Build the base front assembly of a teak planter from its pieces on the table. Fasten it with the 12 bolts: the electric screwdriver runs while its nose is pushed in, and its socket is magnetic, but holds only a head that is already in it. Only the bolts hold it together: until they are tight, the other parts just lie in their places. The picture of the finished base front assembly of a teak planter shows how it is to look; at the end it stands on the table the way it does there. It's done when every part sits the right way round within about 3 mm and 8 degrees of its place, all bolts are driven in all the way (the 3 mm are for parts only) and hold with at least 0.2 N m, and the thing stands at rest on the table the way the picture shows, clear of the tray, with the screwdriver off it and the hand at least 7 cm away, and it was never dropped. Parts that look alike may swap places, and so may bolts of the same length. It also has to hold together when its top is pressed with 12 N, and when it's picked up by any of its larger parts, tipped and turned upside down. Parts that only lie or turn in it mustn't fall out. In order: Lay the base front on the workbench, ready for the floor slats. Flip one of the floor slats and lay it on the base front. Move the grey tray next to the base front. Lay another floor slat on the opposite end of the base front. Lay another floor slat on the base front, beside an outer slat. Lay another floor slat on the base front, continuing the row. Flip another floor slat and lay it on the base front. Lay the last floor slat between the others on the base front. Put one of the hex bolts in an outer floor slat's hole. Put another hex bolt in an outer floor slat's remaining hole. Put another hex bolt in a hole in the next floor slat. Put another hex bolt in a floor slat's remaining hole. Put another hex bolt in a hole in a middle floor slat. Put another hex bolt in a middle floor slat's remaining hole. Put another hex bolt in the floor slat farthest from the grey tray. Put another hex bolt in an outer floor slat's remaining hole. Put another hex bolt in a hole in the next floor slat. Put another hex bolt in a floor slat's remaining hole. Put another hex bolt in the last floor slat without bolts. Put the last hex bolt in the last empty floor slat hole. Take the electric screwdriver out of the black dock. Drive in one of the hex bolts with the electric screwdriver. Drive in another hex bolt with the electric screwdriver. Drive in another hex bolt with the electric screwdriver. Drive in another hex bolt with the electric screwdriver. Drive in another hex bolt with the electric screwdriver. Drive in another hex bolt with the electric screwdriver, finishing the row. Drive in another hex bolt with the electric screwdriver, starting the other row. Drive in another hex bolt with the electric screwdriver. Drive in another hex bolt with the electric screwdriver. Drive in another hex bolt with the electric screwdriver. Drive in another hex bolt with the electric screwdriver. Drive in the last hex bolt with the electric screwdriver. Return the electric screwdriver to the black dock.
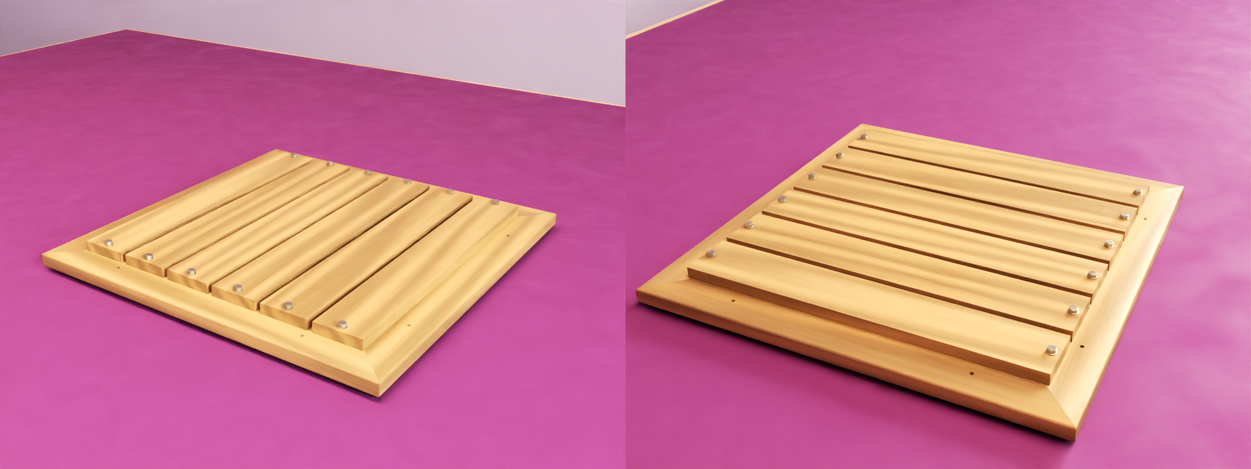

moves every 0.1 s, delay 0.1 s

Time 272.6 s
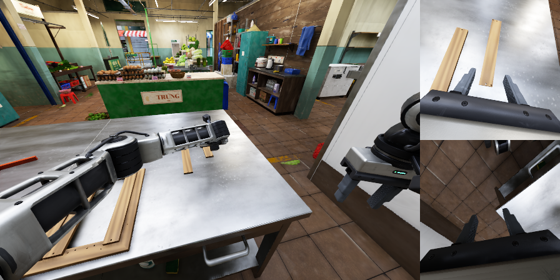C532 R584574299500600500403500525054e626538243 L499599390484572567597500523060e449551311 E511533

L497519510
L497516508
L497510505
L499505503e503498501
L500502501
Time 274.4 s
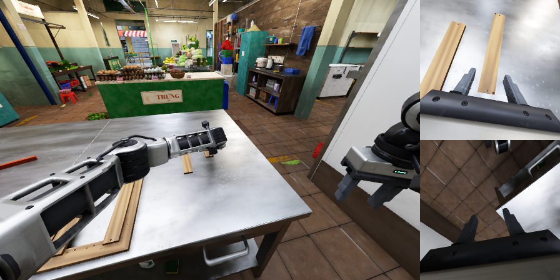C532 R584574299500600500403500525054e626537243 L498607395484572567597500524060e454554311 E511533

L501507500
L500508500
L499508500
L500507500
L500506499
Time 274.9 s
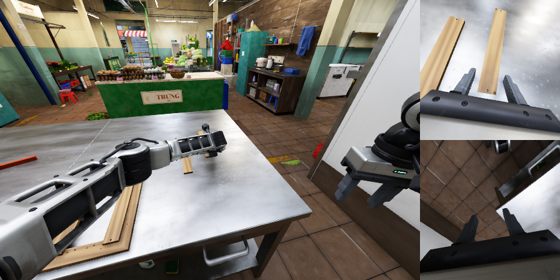C532 R584574299500600500403500525054e626537243 L498611395483572567597500524060e456555310 E511533

hold
L500501500
hold
L501500500500500500460
L500500500500500500460
L500500500500500500460
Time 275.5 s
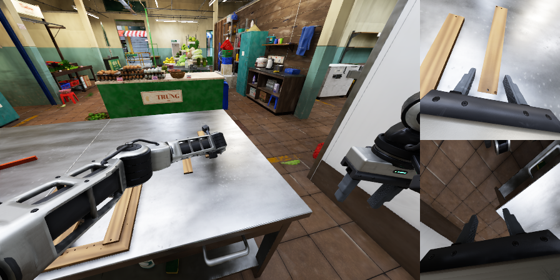C532 R584574299500600500403500525054e626537243 L498612395483572567597500524038e456556310 E511533

L500500500500500500490
L500500500500500500490
L500500500500500500490
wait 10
L500499500
L500497500
L500491499
L501484497
L502481491
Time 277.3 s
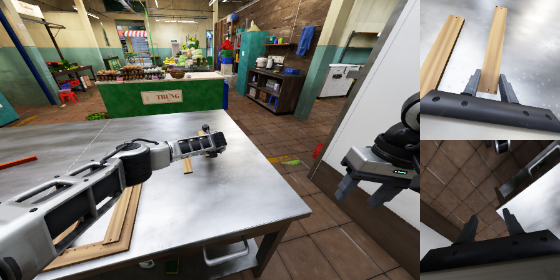C532 R584574299500600500403500525054e626537243 L498610394484572567597500524038e455555310 E511533

L506484479
L509490467
L511496457
L512499451
L512501448
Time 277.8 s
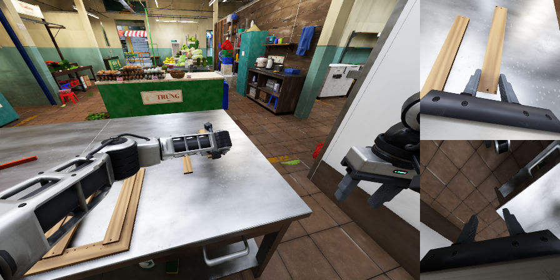C532 R584574299500600500403500525054e626537243 L502603379484572567597500524038e446553311 E511533

L513501447
L513501447e503498501
L514501447e509487503
L513501448e515479504
L513501448e521477504
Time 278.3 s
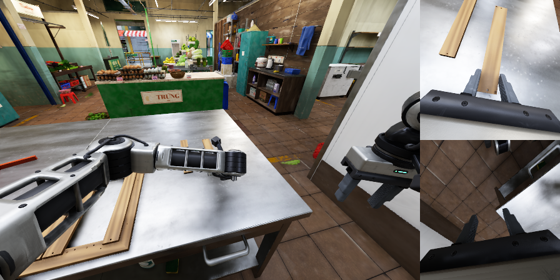C532 R584574299500600500403500525054e626537243 L509603351484572567597500524038e448549312 E511533

L513501448e525481502
L513503452e528484499
L510507460e527486498
L507512472
L504516486
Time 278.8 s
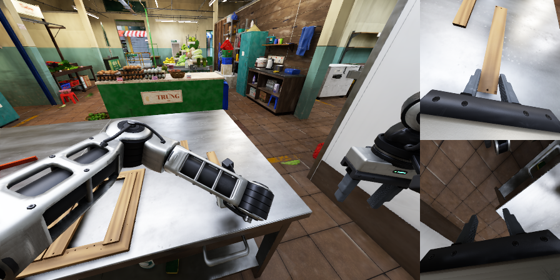C532 R584574299500600500403500525054e626537243 L515604328484572567597500524038e459542312 E511533

L502515495
L501512499
L500508500
L500504500
hold
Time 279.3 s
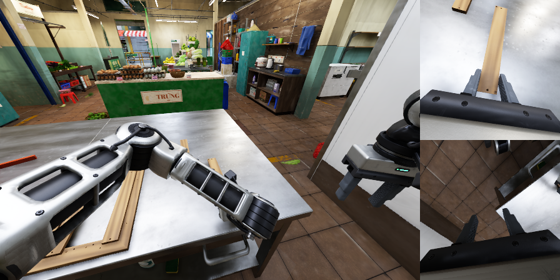C532 R584573299500600500403500525054e626537243 L516610325483572567597500524038e462544311 E511533

L500500500
hold
L500500500
hold
hold
L500500500500500500520
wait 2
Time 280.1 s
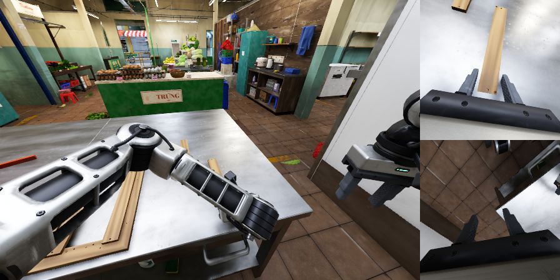C532 R584573299500600500403500525054e626537243 L516610325483572567597500524058e462544311 E511533

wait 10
L500497500
L500492500
L500484500
L500477500499500500500
L499474502496500499500
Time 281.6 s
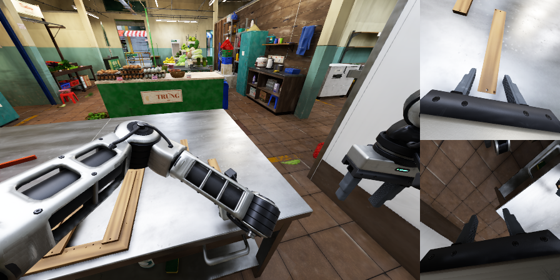C532 R584573299500600500403500525054e626537243 L516606324483572567597500524058e461541312 E511533

L499475505492500498500
L498480508487500497500
L498484509484500496500
L498484509483500496500
L498484509482500495500
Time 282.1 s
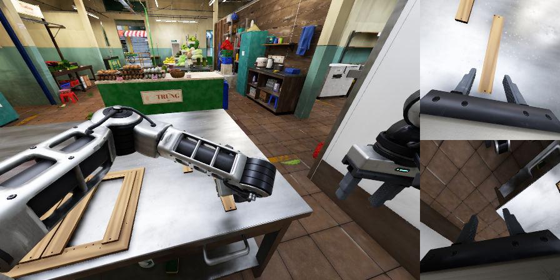C532 R584573299500600500403500525054e626537243 L515594328488585551597500524058e451534313 E511533

L498484509481500495500
L498484509481500496500
L498484509482500496500
L498484508483500495500
L498485508484499496500
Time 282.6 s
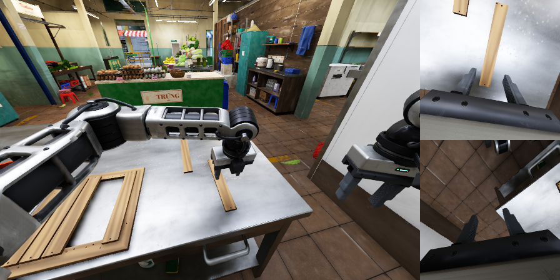C532 R584573299500600500403500525054e626537243 L514585332495598519597500524058e445533313 E511533

L499487507485500497500
L500491504490500498500
L500496502495500499500
hold
hold
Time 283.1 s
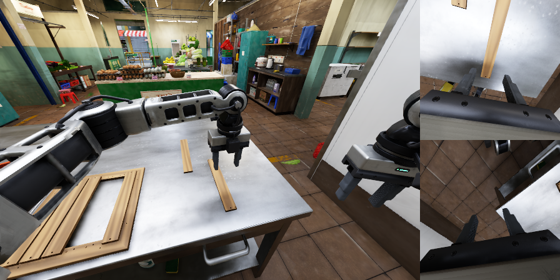C532 R584573299500600500403500525054e626537243 L514581335500600500597500524058e445533313 E511533

L500500500500500500500
hold
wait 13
L499502501
L499506503
L498515509
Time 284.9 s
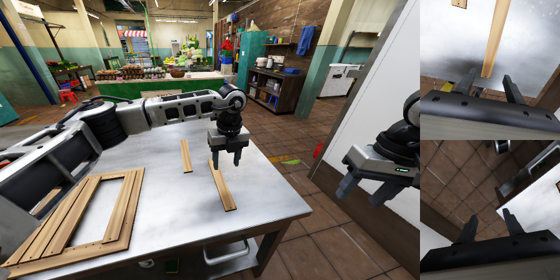C532 R584573299500600500403500525054e626537243 L514581335500600500597500524058e445533313 E511533

L497524514
L496532519
L494537522
L494536522
L495532519
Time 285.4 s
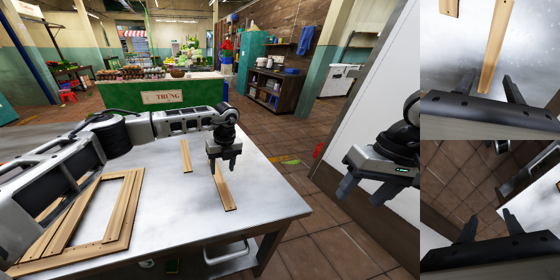C532 R584573299500600500403500525054e626537243 L511596344500600499597500524058e446539313 E511533

L496523514501500500500
L498514509
L499506504
hold
hold
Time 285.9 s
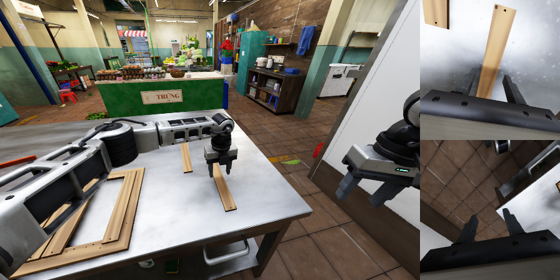C532 R584573299500600500403500525054e626537243 L510605349500600500597500524058e448544313 E511533

hold
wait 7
L500502500
L500504500
L500507500
L500510500
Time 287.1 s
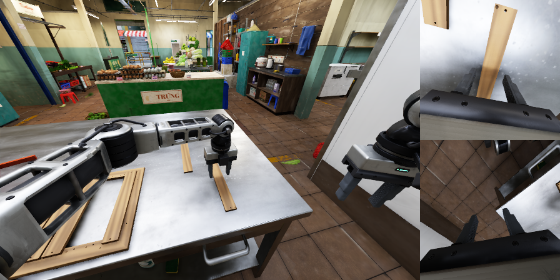C532 R584573299500600500403500525054e626537243 L510606350500600500597500524058e448545313 E511533

L500512500
L500511500
L500509500
L500506500
L500504501
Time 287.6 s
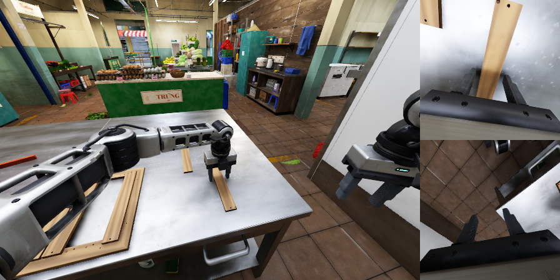C532 R584573299500600500403500525054e626537243 L510612350500600500597500524058e449547312 E511533

hold
hold
L500500499500500500460
L500500499500500500460
L499500500500500500460
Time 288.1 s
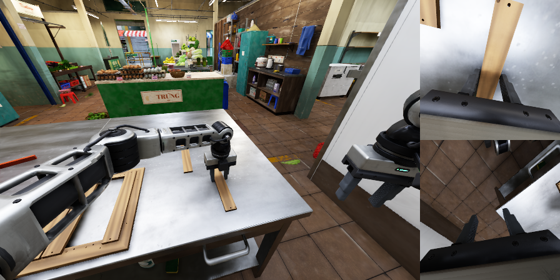C532 R584573299500600500403500525054e626537243 L510612350500600500597500524038e449548312 E511533

L500500500500500500490
L500500500500500500490
L500500500500500500490
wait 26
R500500500500500500504 L500499500
R499500500500499501500 L500497500
R498499500500496502500 L500492500
R497498502501492504500 L501484500
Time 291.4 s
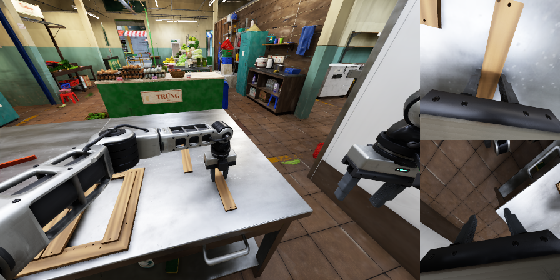C532 R584573299499600500403499524058e626537243 L510611350500600500597500524038e449547312 E511533

R495497503502488506500 L501476500
R494497503503485507500 L501471500500500498500
R493496503503484507500 L501470500500501496500
R492496504503483508500 L502473498499502493500
R492496504504483508500 L504477496497503489500
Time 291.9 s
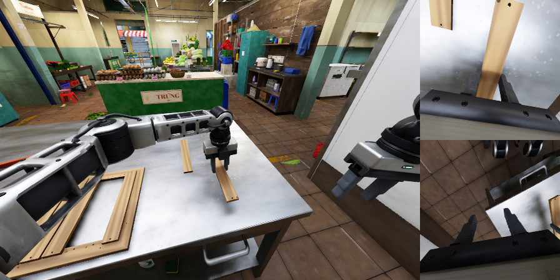C532 R580571300486599503401486496058e627538242 L510597349506600500597494523038e445541313 E511533

R493496504505484508500 L507480495497504485500
R493496503505484507500 L507481495497505483500
R493496503505484507500 L507482495497505482500
R492495504506484507500 L507481496498505482500
R493495504507484507500 L508481495498505482500
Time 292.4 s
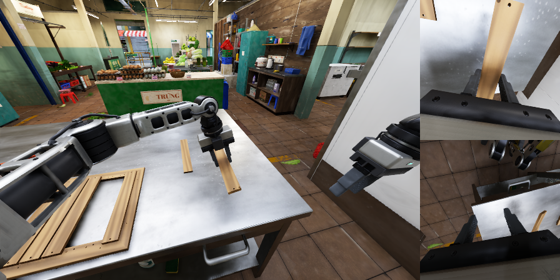C532 R577569302473596505408476468058e627539241 L514587347532594494594469516038e436542312 E511533

R493496504507484507500 L508480495498504482500
R493496504507484507500 L507480495499504482500
R492495503508484507500 L506480495499504482500
R492495503509485507500 L506480496499504482500
R493496504509485507500 L507479496499504482500
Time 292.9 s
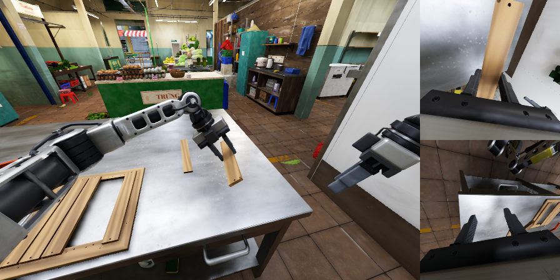C532 R573566304458590509428472437058e627541239 L518575344563577488578438510038e426548309 E511533

R493496504509485507500 L506479495500504482500
R493496504509486507500 L506479495500503482500
R493495503510486506500 L505479496500503482500
R493495503511486506500 L505479495501503482500
R493495504511486506500 L505479495501503482500
